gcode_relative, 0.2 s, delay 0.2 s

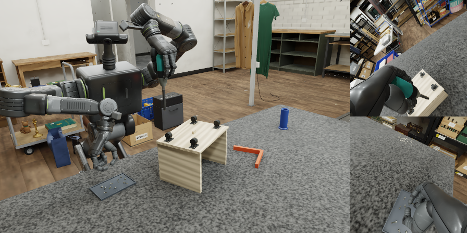R 486 -212 84, 30 26 -92, 11 -96 -24, 2, tips 18 34 106, 18 59 108, 7 43 75, -10 40 66, -21 39 60. L 522 16 401, -1 0 -100, -99 -17 1, 29, tips 15 -23 124, 23 -67 125, 6 -67 125, -10 -43 56, -22 -42 51. Base. Camera 1336 -492 600, -77 53 -35, 57 82 -4

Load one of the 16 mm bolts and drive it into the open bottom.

T1 G91 G1 X1.1 Y10.0 Z-13.1 A-6.1 B3.7 C12.1 S1.5
T2 G91 G1 X0.7 Y0.1 Z-0.3 A0.0 B0.0 C0.0 S14.3
